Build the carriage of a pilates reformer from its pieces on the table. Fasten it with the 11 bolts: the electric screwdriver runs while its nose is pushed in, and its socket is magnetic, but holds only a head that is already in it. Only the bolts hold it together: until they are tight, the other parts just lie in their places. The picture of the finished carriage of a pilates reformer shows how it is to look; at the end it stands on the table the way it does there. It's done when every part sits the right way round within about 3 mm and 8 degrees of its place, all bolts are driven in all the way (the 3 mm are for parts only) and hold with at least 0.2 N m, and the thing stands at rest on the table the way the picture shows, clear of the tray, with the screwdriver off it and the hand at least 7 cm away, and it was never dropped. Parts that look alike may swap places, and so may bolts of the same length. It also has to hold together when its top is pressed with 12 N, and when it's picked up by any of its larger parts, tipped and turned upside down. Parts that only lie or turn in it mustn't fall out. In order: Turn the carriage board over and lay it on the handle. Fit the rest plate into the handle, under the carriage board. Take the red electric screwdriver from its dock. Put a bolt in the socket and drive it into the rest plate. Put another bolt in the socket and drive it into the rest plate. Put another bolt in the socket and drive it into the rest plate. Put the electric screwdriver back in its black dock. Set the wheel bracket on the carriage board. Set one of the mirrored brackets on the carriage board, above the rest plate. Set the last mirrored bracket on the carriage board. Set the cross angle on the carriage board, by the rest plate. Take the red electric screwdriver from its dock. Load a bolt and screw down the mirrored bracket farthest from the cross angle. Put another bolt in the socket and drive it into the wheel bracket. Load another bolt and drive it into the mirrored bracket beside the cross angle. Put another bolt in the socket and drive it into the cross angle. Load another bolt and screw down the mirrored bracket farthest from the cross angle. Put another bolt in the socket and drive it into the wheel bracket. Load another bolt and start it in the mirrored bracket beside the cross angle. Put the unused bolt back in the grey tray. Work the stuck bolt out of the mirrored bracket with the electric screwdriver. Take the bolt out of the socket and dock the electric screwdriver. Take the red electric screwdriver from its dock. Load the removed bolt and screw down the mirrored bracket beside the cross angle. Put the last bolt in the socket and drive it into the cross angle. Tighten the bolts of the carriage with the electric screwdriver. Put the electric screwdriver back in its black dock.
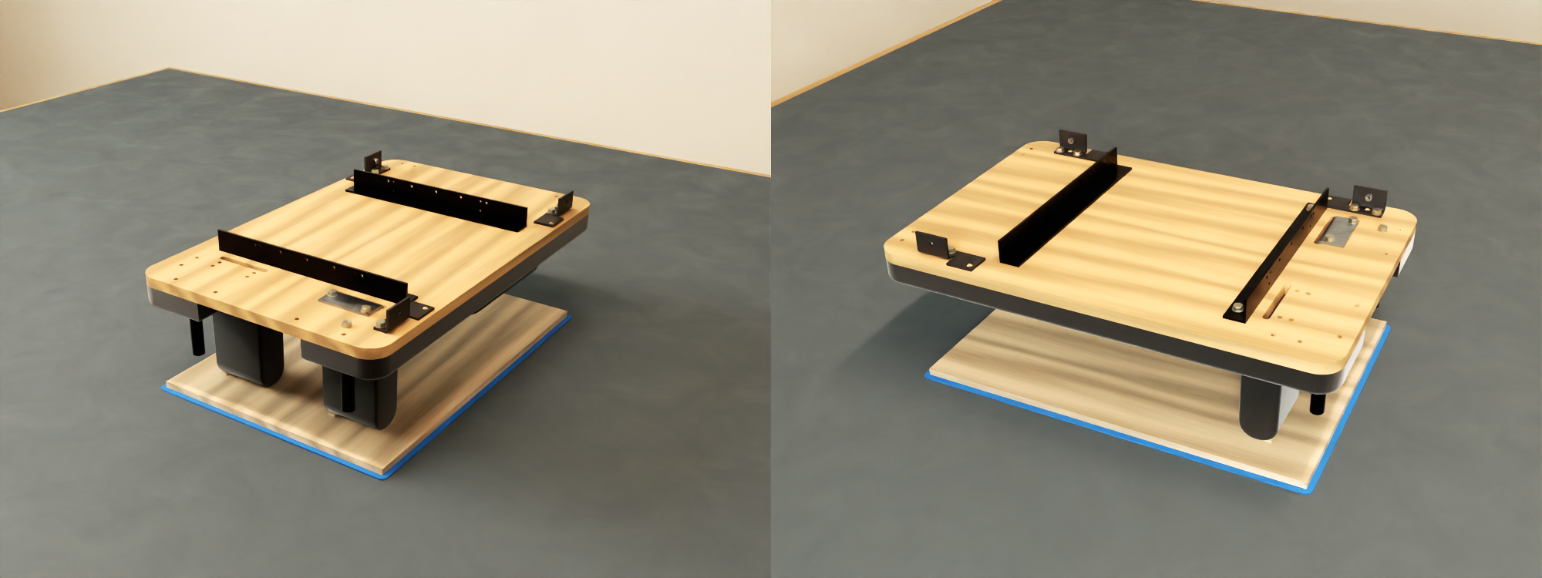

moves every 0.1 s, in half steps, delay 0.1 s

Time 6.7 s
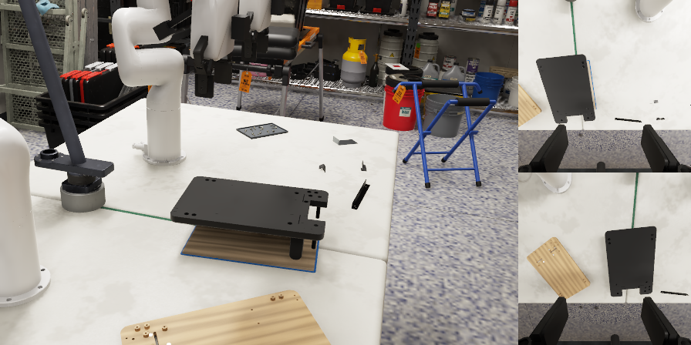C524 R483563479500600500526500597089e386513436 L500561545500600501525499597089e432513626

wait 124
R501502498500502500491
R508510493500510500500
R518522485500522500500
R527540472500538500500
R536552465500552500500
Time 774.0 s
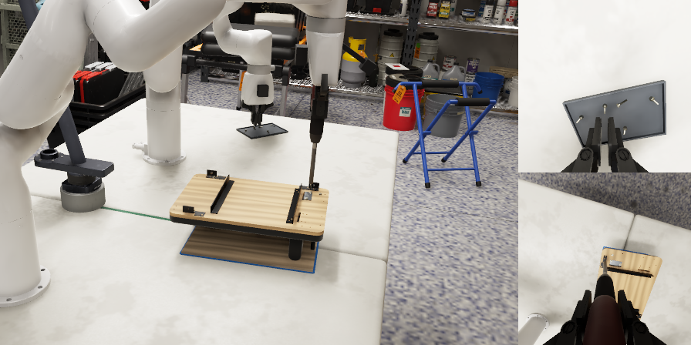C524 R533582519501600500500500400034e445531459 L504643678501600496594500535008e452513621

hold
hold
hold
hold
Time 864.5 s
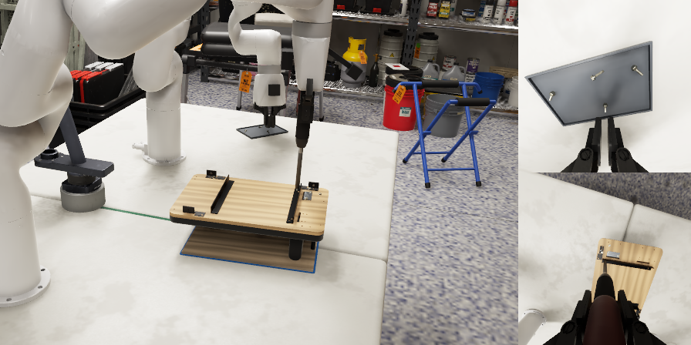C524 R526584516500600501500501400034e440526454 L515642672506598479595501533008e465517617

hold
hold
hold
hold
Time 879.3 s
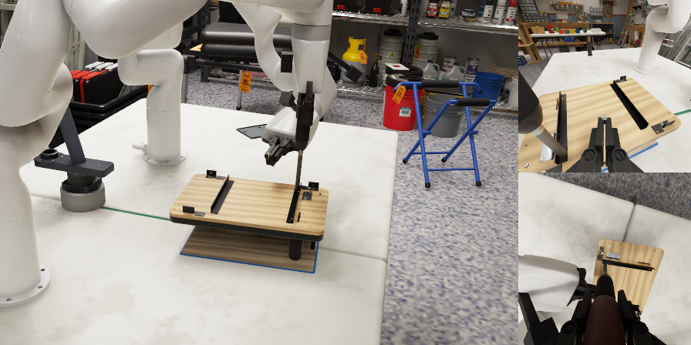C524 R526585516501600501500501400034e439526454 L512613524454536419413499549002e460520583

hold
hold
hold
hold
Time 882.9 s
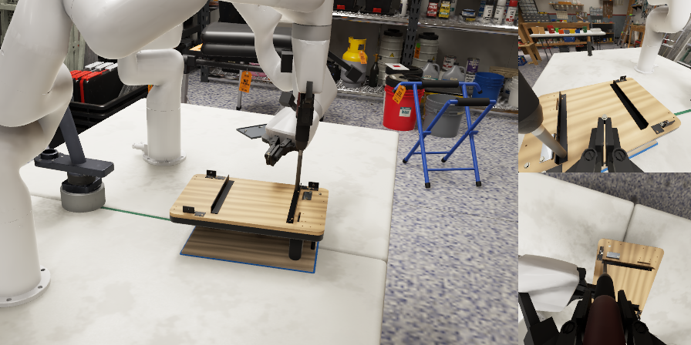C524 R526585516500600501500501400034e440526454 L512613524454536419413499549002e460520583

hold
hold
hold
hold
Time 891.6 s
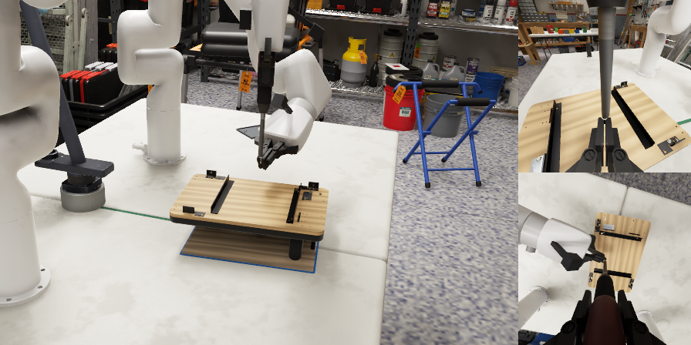C524 R505565513500600501500501400034e416514455 L507612518454536419413499549002e457519584

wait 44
L500498500
L498498499
hold
L496498500
hold
hold
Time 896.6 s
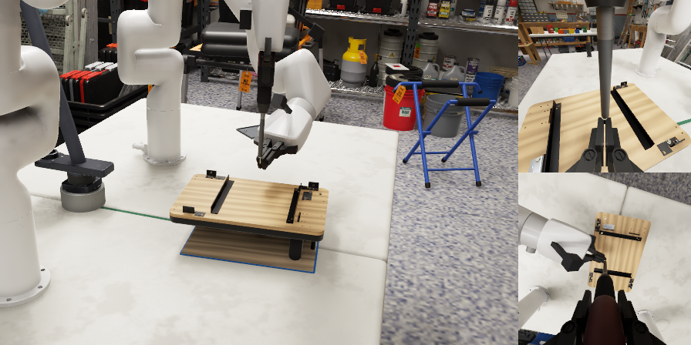C524 R505565513500600501500501400034e417514455 L507612517454536419413499549002e457519585

hold
L503498499
R500500500498514499500
R500500500498532499500
R500500500500542500500
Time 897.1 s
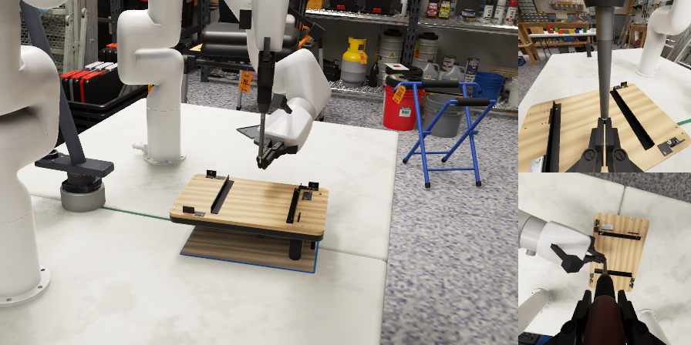C524 R505565513500600500489500401034e416514456 L507612517454536419413499549002e457519584

R503500499500546500500
R500502500500546500500
R499502502500546500500
R499502502500548500500
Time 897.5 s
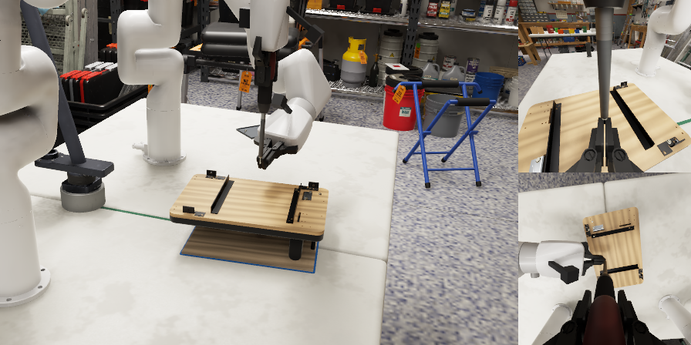C524 R505565513500600500456500410034e416514456 L507612517454536419413499549002e457519584

R499502502498548499500
R500500500500548500500
R500500500499546502500
R500502500499546502500
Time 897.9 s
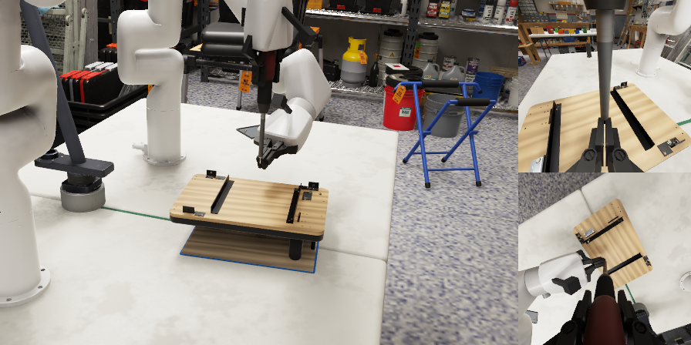C524 R505565514500600499425500434034e417514456 L507612517454536419413499549002e457519584

R499500502498542499500
R500498500500538500500
R500498500500534500500
R498498499500522500500
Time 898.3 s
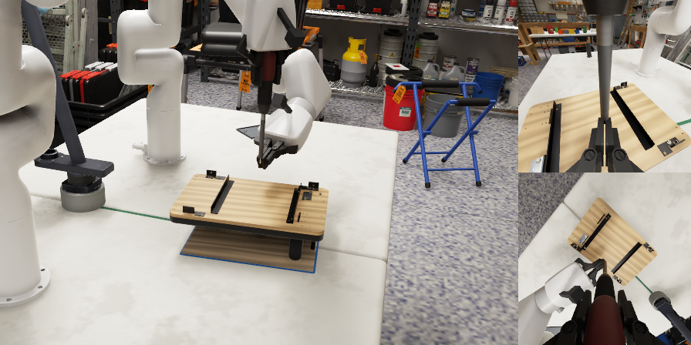C524 R505565514500600499410500456034e417515457 L507612517454536419413499549002e457519584

hold
hold
R500500500501500503500
hold
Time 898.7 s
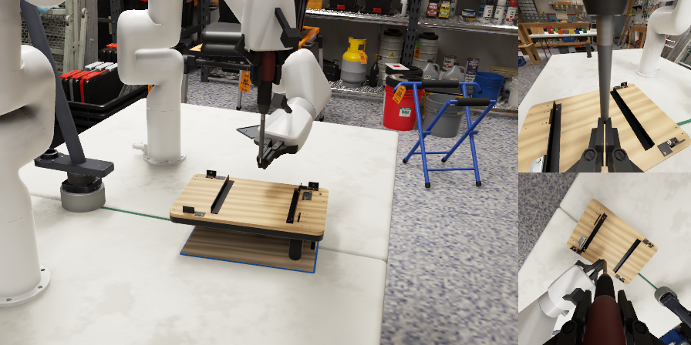C524 R505565514500600499409500458034e416514457 L507612517454536419413499549002e457519584

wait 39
L502498501
hold
hold
hold
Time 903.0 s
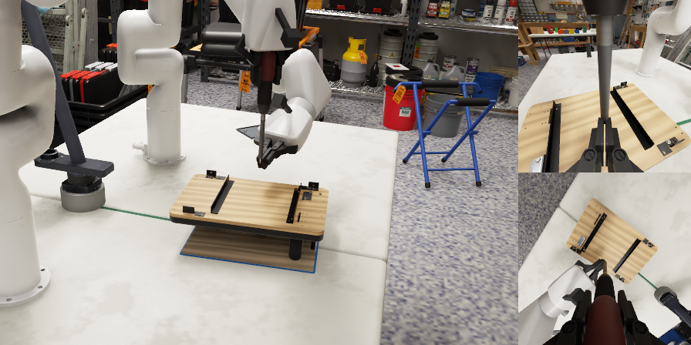C524 R505565514500600499409500458034e416514457 L507612517454536419413499549002e457519585

hold
hold
hold
hold
hold
hold
hold
hold
hold
hold
hold
hold
hold
hold
hold
hold
hold
hold
hold
hold
hold
hold
hold
hold
hold
hold
hold
hold
hold
hold
hold
hold
hold
hold
hold
hold
hold
hold
hold
hold
hold
hold
hold
hold
L500500500
L500502500
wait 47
L500502500
hold
hold
hold
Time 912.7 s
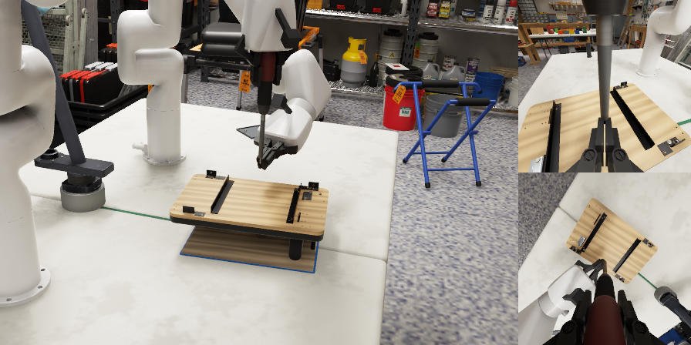C524 R505566514500600499409500458034e416514457 L507612517454536419413499549002e457519584

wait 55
L502500501
L502500501500500500514
L500500500500500500503
hold
L498500499
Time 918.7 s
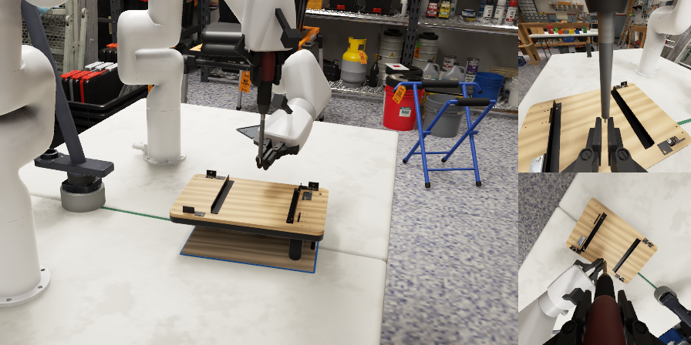C524 R505565514500600499409499458034e417515457 L507612518454536419413499549013e458519584

L502498501
L506496510
L513492521
L520486534e501498505
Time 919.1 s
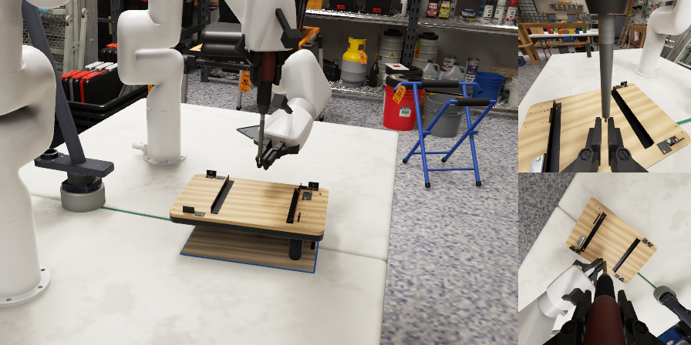C524 R505565514500600499409499458034e417515457 L508612519454536419413499549008e458519585

R497498498500498500500 L525484544504498498500
R489500491500488500500 L530488561507492495500
R476504482498478499500 L531494575514486492500
R460506473498466499500 L529506586525480489500
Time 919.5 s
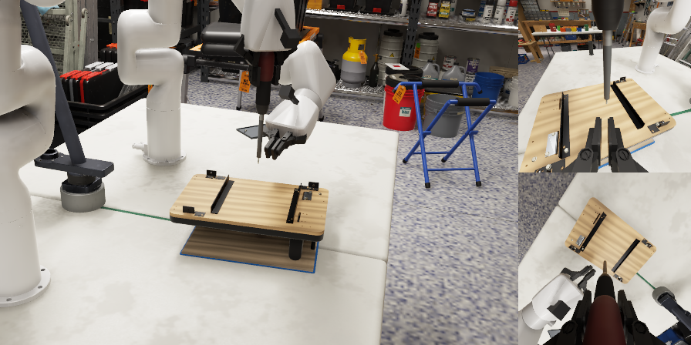C524 R502566512500600499413499450034e413513457 L514609532460542419410499544008e456516592

R447506468501456498500 L528512592533474487500
R436510454501444498500 L522522598542468487500
R428516445500436500500e384504538 L524526603547462486500
R423518445500434500500 L525524602547462486500
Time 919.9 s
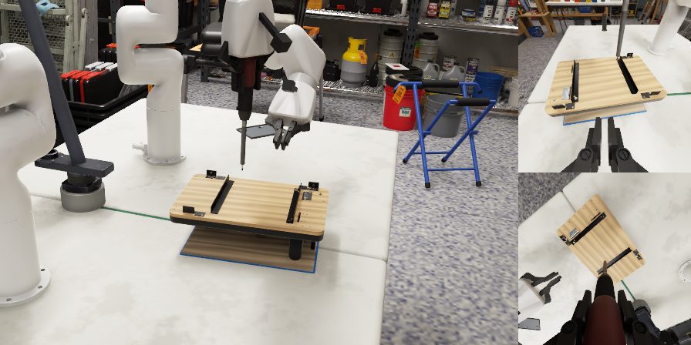C524 R491568504501600499434500425034e390512463 L518612550478563425403497526008e446512622

R426518449500434500500 L525520602548462488500
R426520451499434502500 L527522605551462492500
R434518458499442502500 L525522602550464496500
R445522464499452502500 L522522607550462501500
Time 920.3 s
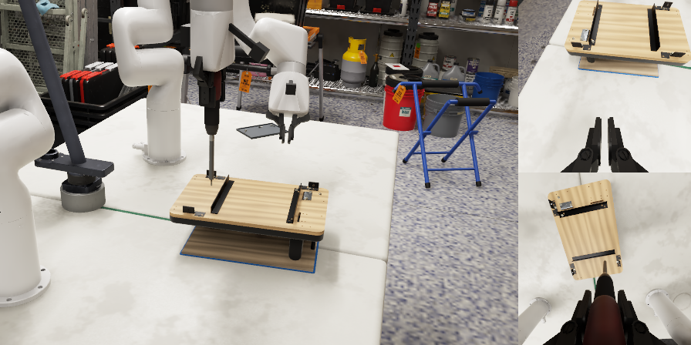C524 R474573492501600500481500402034e371516464 L524618575502588452400499495008e434514630

R462520474500464500500 L518522607548460504500
R476522482500478500500 L511524605543456509500
R485518489500488500500 L503524600538450510500
R495514497 L492520595530442512500
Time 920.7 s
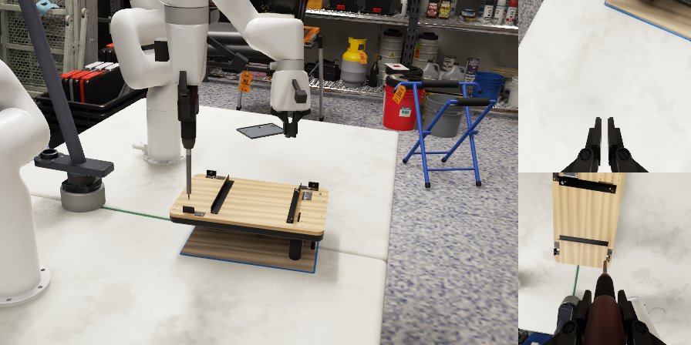C524 R468578488502600501499501400034e364519462 L526621594507597478405499468008e430513624

R498510499 L483516587523434513500
L474516586516426512500
L467516582515424511500
L465512581510422510500
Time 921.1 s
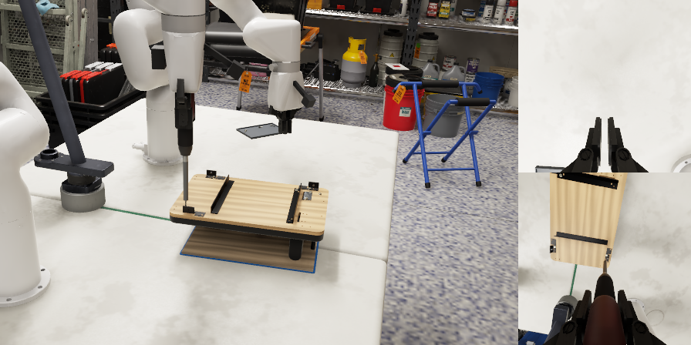C524 R468580487501600500500500400034e364519462 L521625613504600495432499427008e426513621

L464512579507422511500
L463512580506422513500
L463516578505424515500
L461514581503422515500
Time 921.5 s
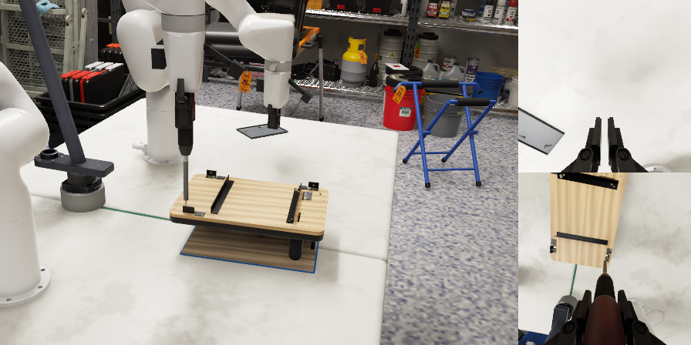C524 R468580487501600500500500400034e364519462 L513627629497600501482500402008e426513618

L463514578499424513500
L468514576498422512500
L469514574497422514500
L472512574496424511500
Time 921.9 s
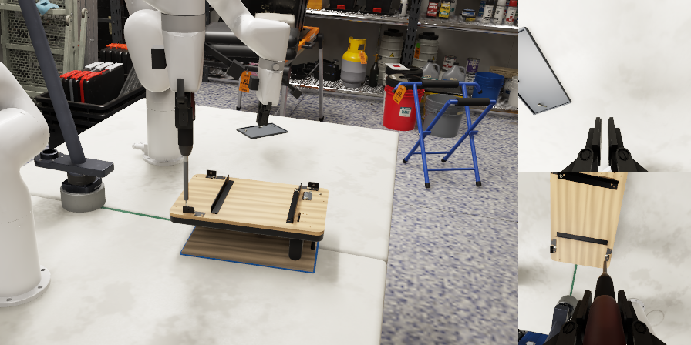C524 R468580487501600500500500400034e364519462 L505631647487599494545500411008e431512617

L470514573494424510500
L469516570492426509500
L470516568491428508500
L473522563492436507500
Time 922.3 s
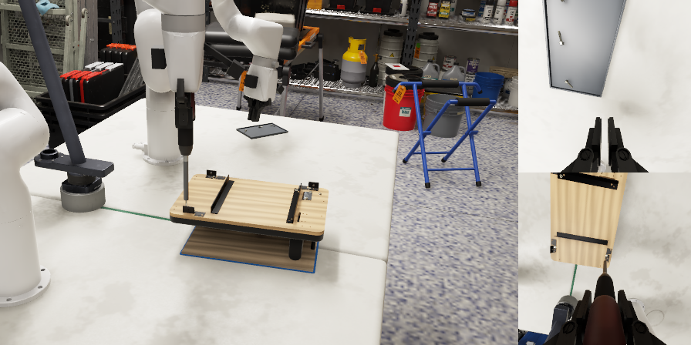C524 R468580487501600500500500400034e364519462 L498634662487597480585500448008e441512619

L482526552494450503500
L486530536496464502500
L493528521497478501500
L498524508
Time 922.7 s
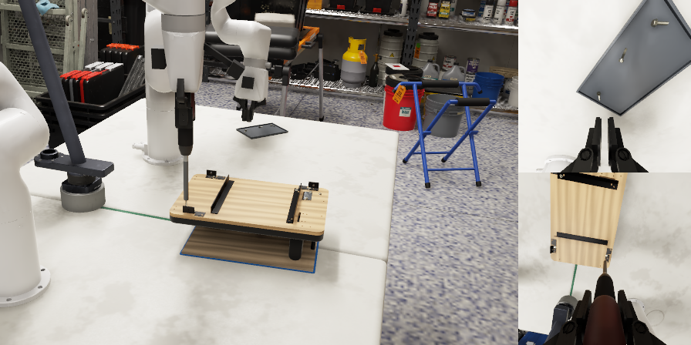C524 R468580487501600500500500400034e364519462 L495639670491596474596501473008e451513622

L498518503500498500500
hold
hold
L500500500
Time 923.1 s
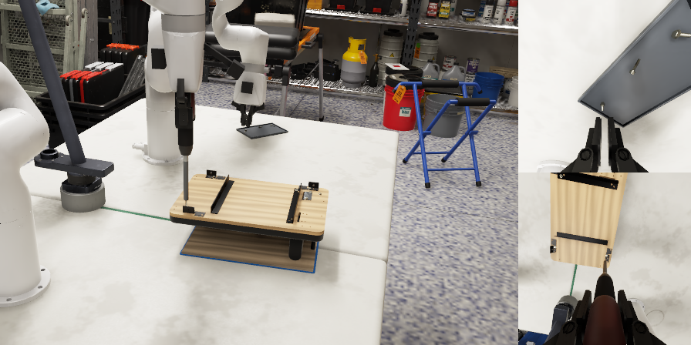C524 R468580487501600500500500400034e364519462 L495642671492596473597501475008e453514623

hold
hold
hold
hold
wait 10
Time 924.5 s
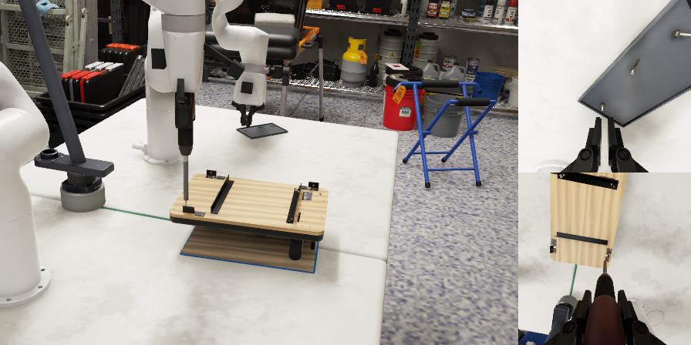C524 R468580487501600500500500400034e364519462 L495642670492596473597501475008e453514623

hold
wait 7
R500500500
R501502498
R499504497
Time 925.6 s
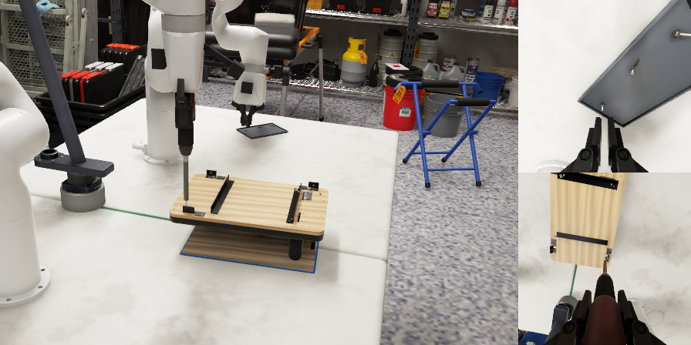C524 R468580487501600500500500400034e364519462 L495642670492596473597501475008e453514623

R499506495
R499506497
R501508498
R500508500
